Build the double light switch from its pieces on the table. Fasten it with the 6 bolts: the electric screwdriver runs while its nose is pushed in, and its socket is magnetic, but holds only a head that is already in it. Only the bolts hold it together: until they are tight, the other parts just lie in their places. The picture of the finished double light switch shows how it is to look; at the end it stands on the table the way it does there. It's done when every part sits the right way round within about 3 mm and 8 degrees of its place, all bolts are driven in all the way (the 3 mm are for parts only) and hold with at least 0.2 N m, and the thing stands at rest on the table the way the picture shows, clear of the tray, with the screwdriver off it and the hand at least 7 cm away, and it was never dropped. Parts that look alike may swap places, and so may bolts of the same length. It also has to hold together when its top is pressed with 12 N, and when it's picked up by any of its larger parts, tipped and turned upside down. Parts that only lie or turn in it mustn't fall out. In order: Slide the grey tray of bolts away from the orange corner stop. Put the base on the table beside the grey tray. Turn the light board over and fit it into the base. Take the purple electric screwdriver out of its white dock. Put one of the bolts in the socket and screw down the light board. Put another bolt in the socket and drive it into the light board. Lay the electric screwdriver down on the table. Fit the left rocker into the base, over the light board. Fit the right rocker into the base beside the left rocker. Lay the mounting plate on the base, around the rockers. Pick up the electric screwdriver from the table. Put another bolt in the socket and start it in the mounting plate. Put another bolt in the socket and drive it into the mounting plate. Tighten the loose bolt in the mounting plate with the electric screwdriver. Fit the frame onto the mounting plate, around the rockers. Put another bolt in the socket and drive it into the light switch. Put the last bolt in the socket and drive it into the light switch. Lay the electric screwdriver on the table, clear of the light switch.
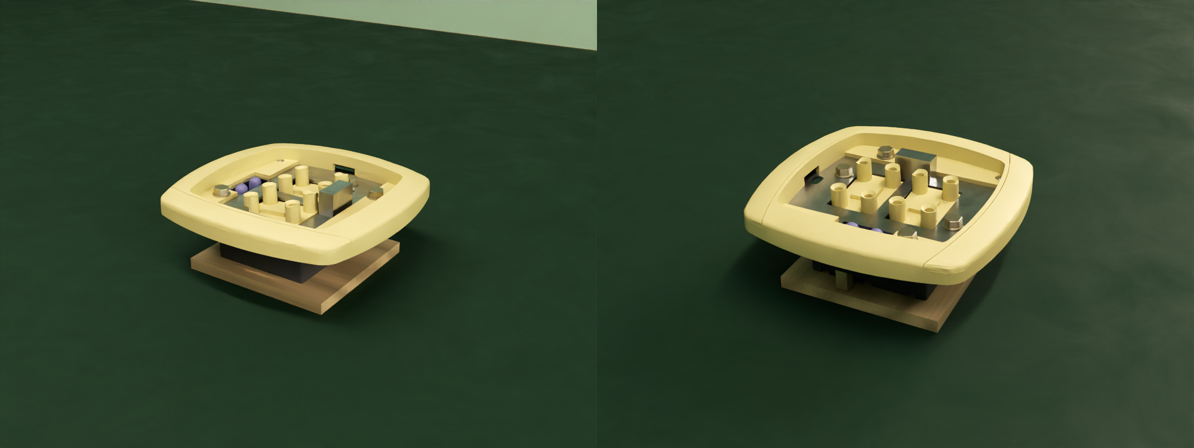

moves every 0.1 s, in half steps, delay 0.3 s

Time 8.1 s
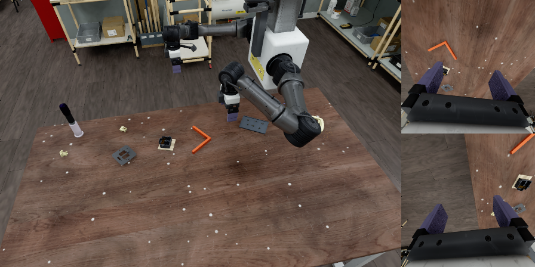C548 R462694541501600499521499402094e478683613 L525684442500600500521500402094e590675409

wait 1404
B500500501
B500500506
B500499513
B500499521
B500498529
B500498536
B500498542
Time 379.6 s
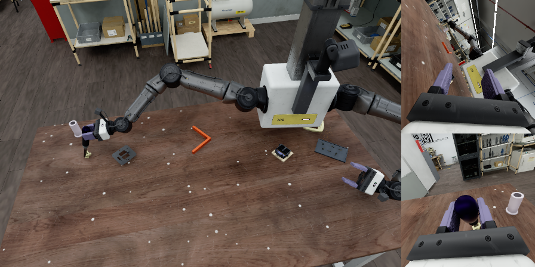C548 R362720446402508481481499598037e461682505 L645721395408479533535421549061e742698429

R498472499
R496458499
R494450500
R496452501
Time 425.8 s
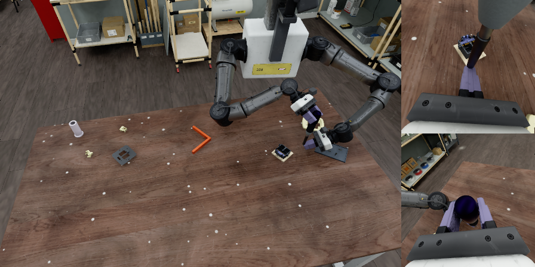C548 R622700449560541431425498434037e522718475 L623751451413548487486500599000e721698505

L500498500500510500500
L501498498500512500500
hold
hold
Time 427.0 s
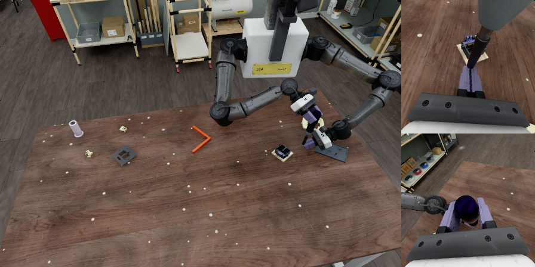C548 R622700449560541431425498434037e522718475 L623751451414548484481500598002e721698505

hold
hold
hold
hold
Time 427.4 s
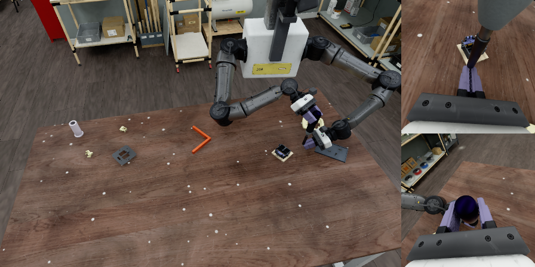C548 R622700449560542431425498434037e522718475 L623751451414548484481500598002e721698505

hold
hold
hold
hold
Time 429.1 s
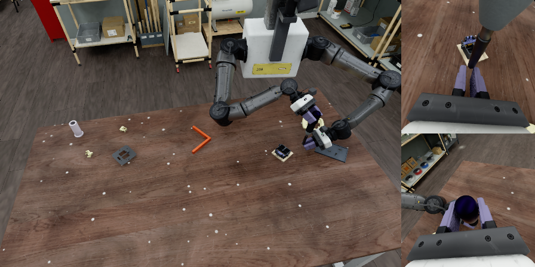C548 R620700449560542432425499434037e520718475 L623751451414548484481500598012e721698506

R418500487
R420502487e423504528 L498496501500504500500
R428506489 L494490500500508500500
R454516493 L486482498500514500500
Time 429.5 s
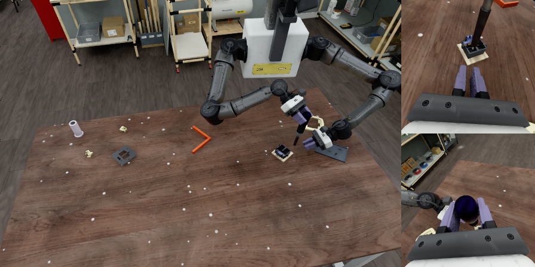C548 R607700447560542432425499434037e506718478 L624751451414548484481500598012e722698506

R481526494 L478474498500518500500
R496526499 L478474498500518500500
R500520500 L484480499500514500500
R500510500 L491490502
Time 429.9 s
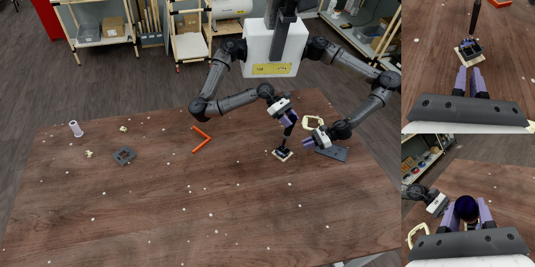C548 R596704445560542432425499433037e495720484 L621747452413548492491500600012e720697503

L498496499500502500500
hold
hold
hold
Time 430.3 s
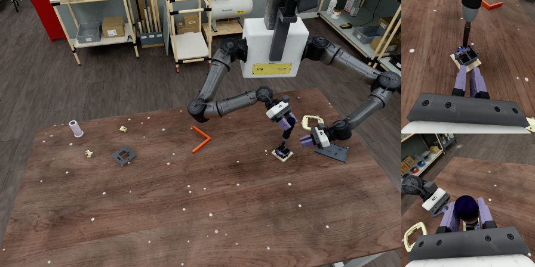C548 R596707445560542432425499434037e494722485 L618745452413548498497500600012e718697501

hold
hold
L500500500
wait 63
R501500498
R501504496
R501508496
R501510498
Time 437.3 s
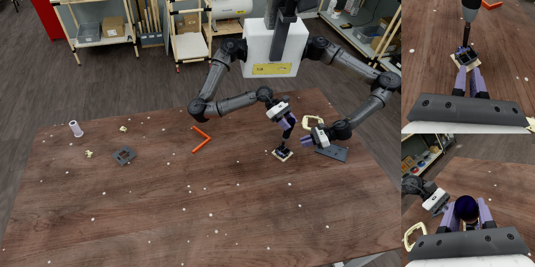C548 R596707445560542432425499434037e494722485 L619745451413548498497500600012e718697501

R498510499
R498508499
R500504500
R501502498
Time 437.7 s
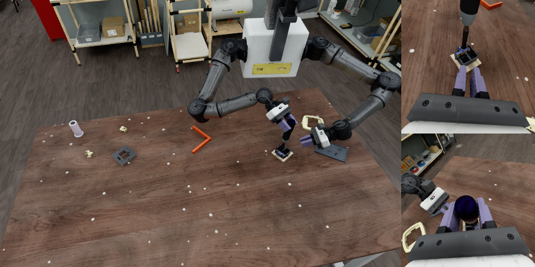C548 R596709445560542432425499434037e494723486 L619745451413548498497500600012e718697501

R500502500
R500504500
hold
hold
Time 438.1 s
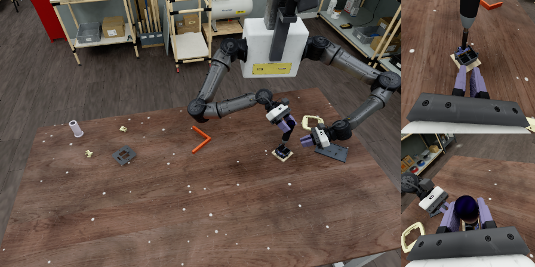C548 R596710445560542432425499434037e494723486 L619745451413548498497500600012e718697501

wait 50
R500500500
R500496500
R501492498
R502492499
hold
R502500501
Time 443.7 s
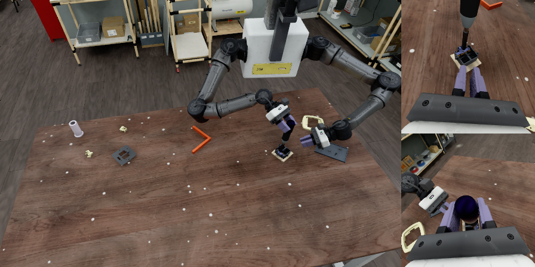C548 R596709445560542432425499434037e494723486 L619745452413548498497500600012e718697501

R500502500
R500504500
R498504499
R500504500
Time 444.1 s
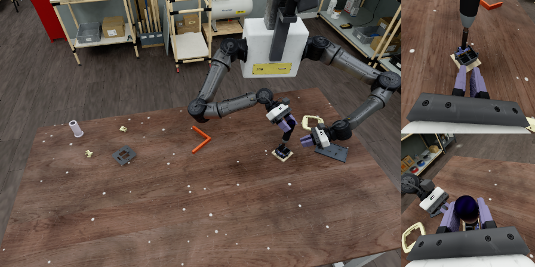C548 R597709445560542432425499434037e494723485 L619745451413548498497500600012e718697501

R500502500
hold
hold
hold
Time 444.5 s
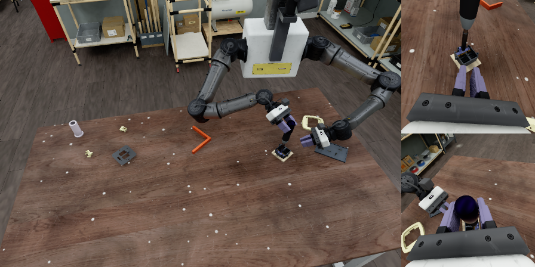C548 R596710445560542432425499434037e494724486 L619745451413548498497500600012e718697501

hold
hold
hold
hold
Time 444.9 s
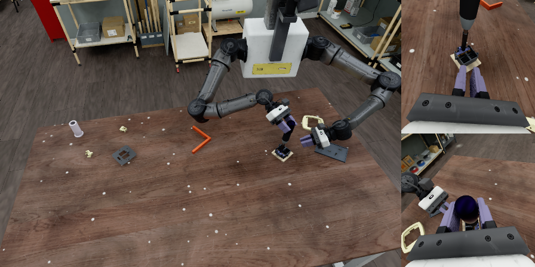C548 R596710445560542432425499434037e494724486 L619745451413548498497500600012e718697501

hold
hold
hold
hold
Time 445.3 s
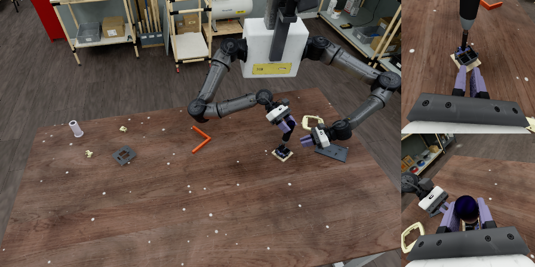C548 R596710445560542432425499434037e494724486 L619745451413548498497500600012e718697501

hold
hold
hold
hold
hold
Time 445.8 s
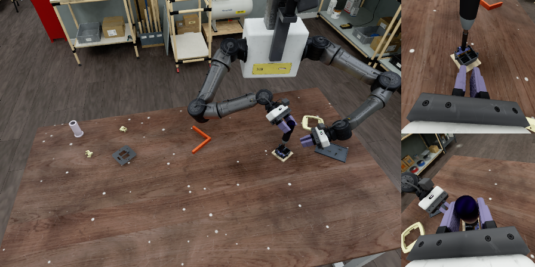C548 R596710445560542432425499434037e494724486 L619745451413548498497500600012e718697501

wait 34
L496500499500500500488
L481504501501500504500
R500500500 L460510501499500510500
L436516504499498516500
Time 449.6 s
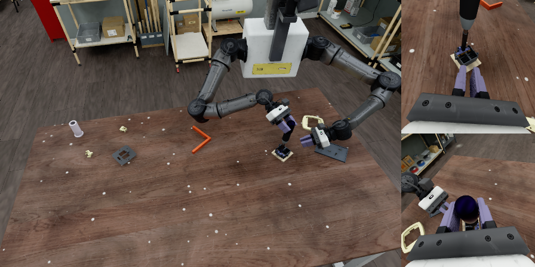C548 R596710445560542432425499434037e494724486 L618745451413548498497500600012e718697501

R498500499 L423522507501498519500
R498502499 L434522506499498516500
L458518502499498512500
L484514499
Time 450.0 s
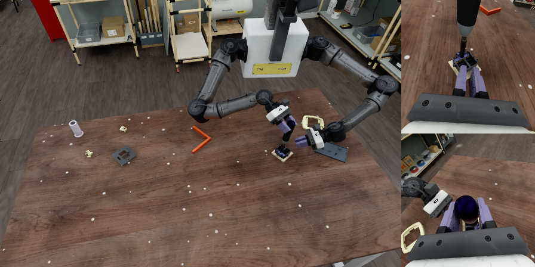C548 R597711445560542432425499434037e494724486 L608747452409541497497500600002e712706498

L498514499
L500510500
R500500500 L500508500
R500504500
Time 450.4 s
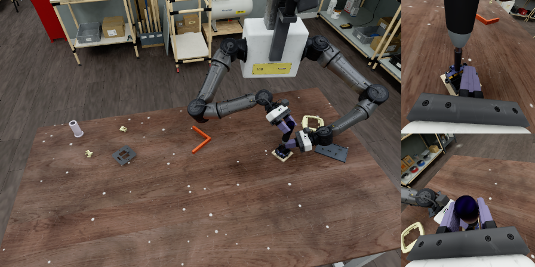C548 R596711445560542432425499434037e494724486 L600751453406534496496500600000e708712497

R500508500
R500508500
R500510500
R500510500
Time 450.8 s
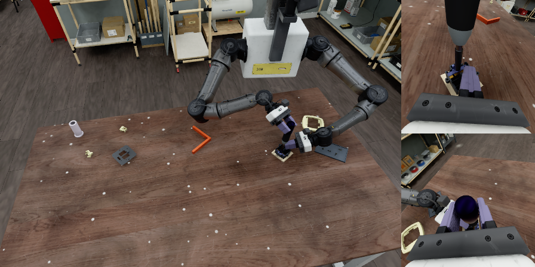C548 R596711444560542432425499434037e494724486 L600752452406533496496500600000e708713497

hold
hold
hold
R500508500
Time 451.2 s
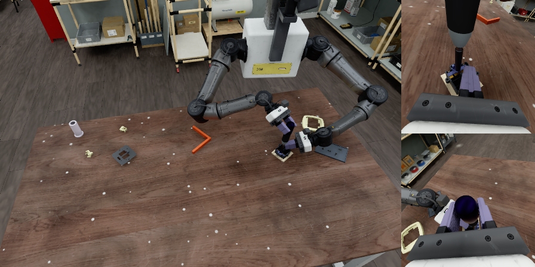C548 R596712444560542432425499434037e494725487 L600752452406533496496500600000e708713497

hold
hold
hold
R502508501
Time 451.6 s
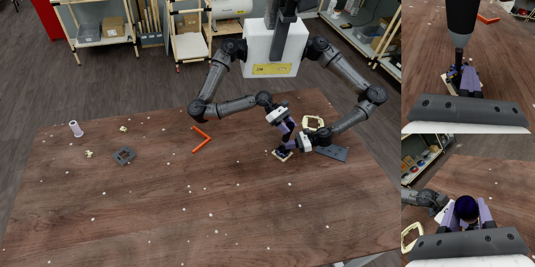C548 R596712444560542432425499433037e494725487 L600752452406533496496500600000e708713497

hold
hold
hold
R500508500
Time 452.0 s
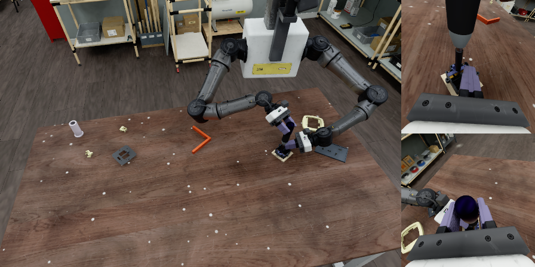C548 R596713444560542432425499434037e494725487 L600752452406533496496500600000e708713497

hold
hold
hold
hold
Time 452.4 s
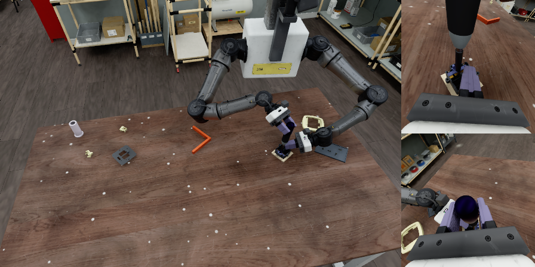C548 R596713444560542432425499434037e494725487 L600752452406533496496500600000e708713497

hold
R502508501
hold
hold
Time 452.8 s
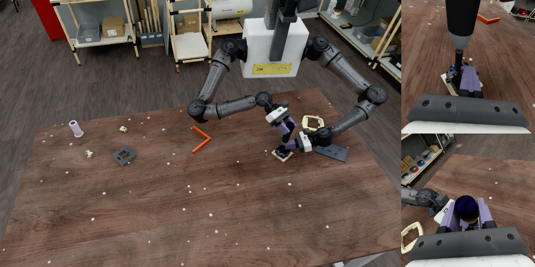C548 R596713444560542432425499434037e494725487 L600752452406533496496500600000e708713497

R500508500
hold
hold
hold
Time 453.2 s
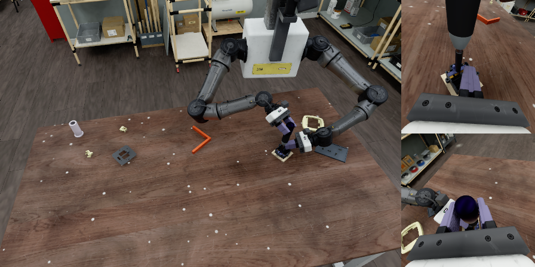C548 R596713444560542432426499433037e493725487 L600752452406533496496500600000e708713497

hold
hold
hold
hold
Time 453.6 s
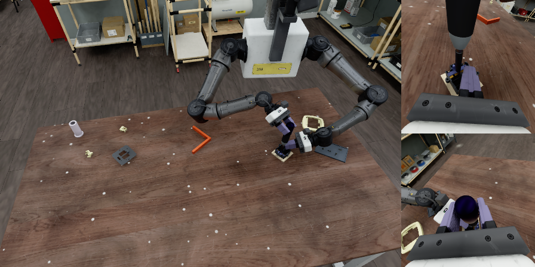C548 R596713444560542432425499434037e494725487 L600752452406533496496500600000e708713497

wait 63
R500506500
R500500500
R500496500
R502492501
R502488501
R499482502
R498482501 L499508502
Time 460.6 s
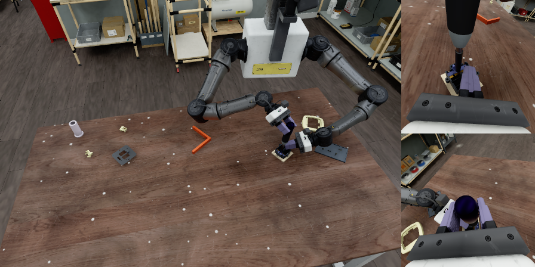C548 R596713444560542432425499434037e494725487 L600752452406533496496500600000e708713497

R499488502e505500497
R499486502
R500484500
R500482500 L499506502
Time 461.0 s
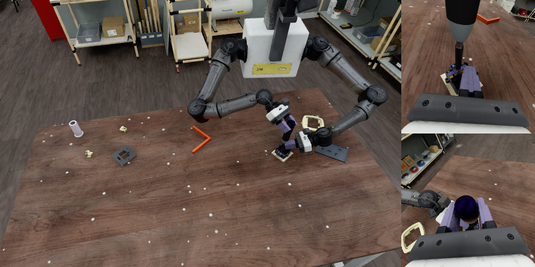C548 R596709444560542432425499434037e494723486 L600752452406533496496500600000e708713497

R500486500 L499502502
R499486502 L503494503
R498480501 L510480503
R500478500 L517468499506496502514
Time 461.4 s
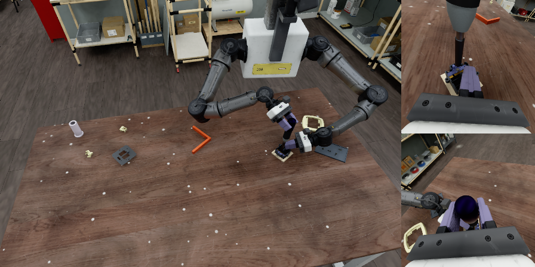C548 R597706444560542432425499434037e495721484 L600752452406534496496500600000e708713497

R501480498 L524464495513488506510e525476514
R501488498 L531468494519478512500
L533476495528468517500
L533486495536462519500
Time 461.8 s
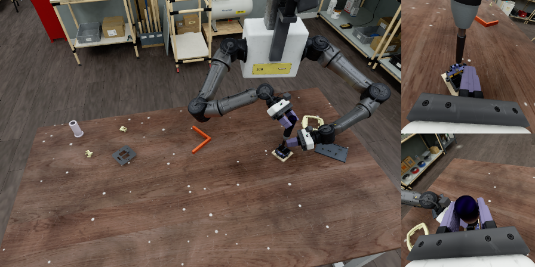C548 R596702445560542432425499434037e495719483 L603746452406532494492495600003e712709499

L532492491539458522500
R500498500 L532494489541458522500
L534494489541458522500
L536494490541458522500
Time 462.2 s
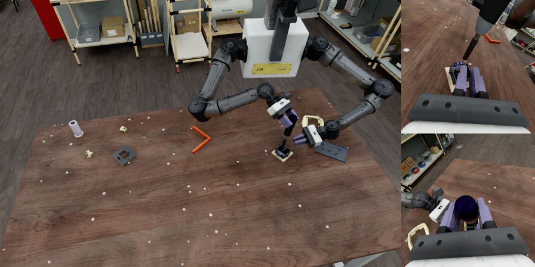C548 R596702445560542432425499434037e495718483 L610742451406523474468468589010e719710506

L536496492543458525500
L534498491543458525500
L534502491541460522500
L534504489541460522500
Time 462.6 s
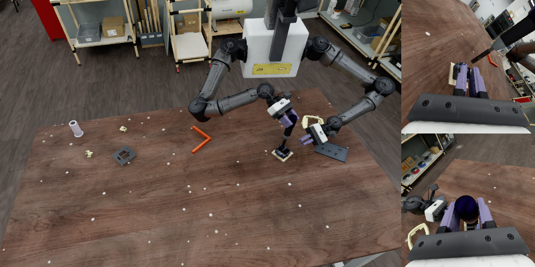C548 R596702445560542432425499434037e495718483 L617740449414519452452436560010e724713514

L534506491543460523500
L536508492543460523500
L535512494543460523500
L535516494541460522500
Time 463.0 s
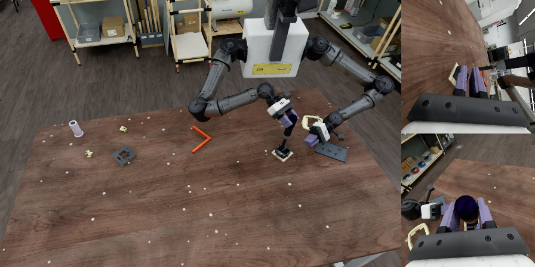C548 R596702445560542432425499434037e495718483 L625740447428524435453414520010e726715519

L535516494541460522500
L535514496544460521500
L535512496544460521500
L537510496544460521500
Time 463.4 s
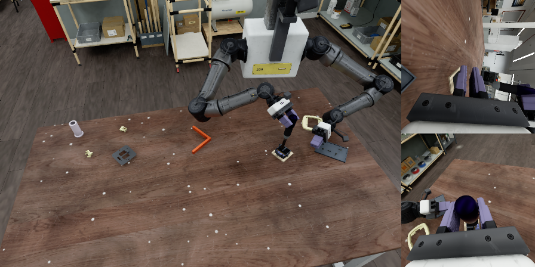C548 R596702445560542432425499434037e495718483 L632743445445536425470407478010e727716522

L537510496544460521500
L537508496544458519500
L536504498544458519500
L536500498545460517500
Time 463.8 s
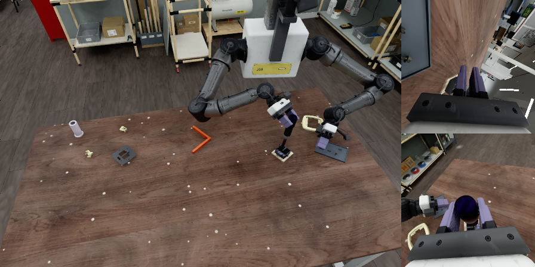C548 R596702445560542432425499434037e495718483 L641745443461554425497418443010e728715522

L538500499545460517500
L537502500546460515500
L537506502546460513500
L535510502546460513500
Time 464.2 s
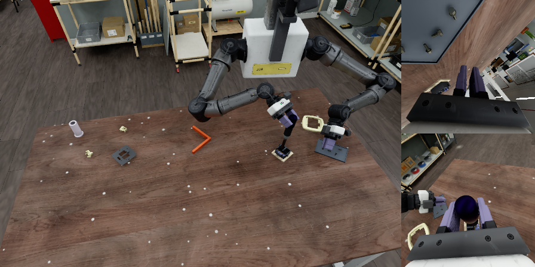C548 R596702445560542432425499434037e495718483 L650746443475575439532447421010e728712521

L535518502547460512500
L535524502545464511500
L531526501541468510500
L526524503534474506500
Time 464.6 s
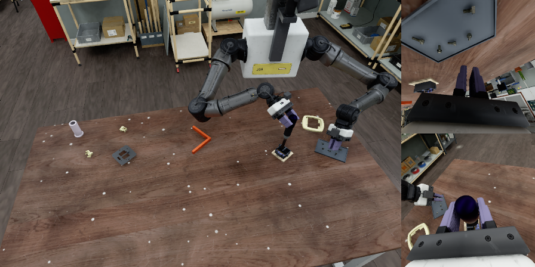C548 R596702445560542432425499434037e495718483 L658749443482589459557476421010e727710518

L516516503524482503500
L508510500514490502500
hold
hold
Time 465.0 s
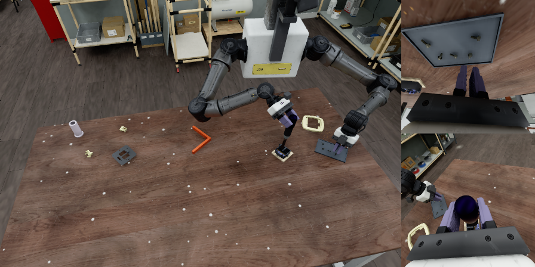C548 R596702445560542432425499434037e495718483 L663754443483596480573498431010e725711515

hold
L500500500
hold
hold
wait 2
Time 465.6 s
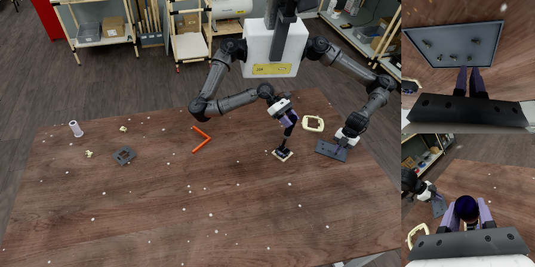C548 R596702445560542432425499434037e495718483 L664755443483597481574500432010e725711515

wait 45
L499506498
L497514497
L493522496
L493526496
L495522496
L497516497
L499510498
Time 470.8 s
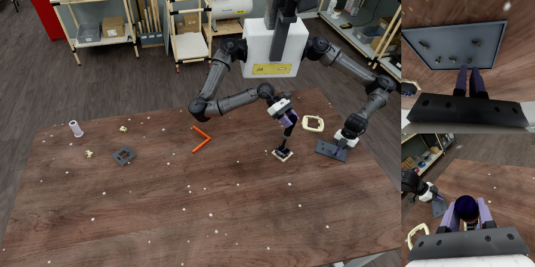C548 R596702445560542432425499434037e495718483 L663758443483597481573500432010e724713514

L499506498
L499504498500502500500
hold
hold
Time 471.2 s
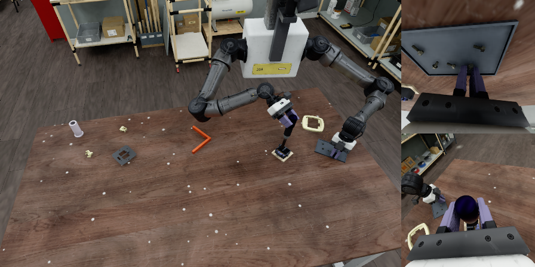C548 R596702445560542432425499434037e495718483 L662761442483597482574500432010e723714514

L498502499500500500490
hold
hold
hold
hold
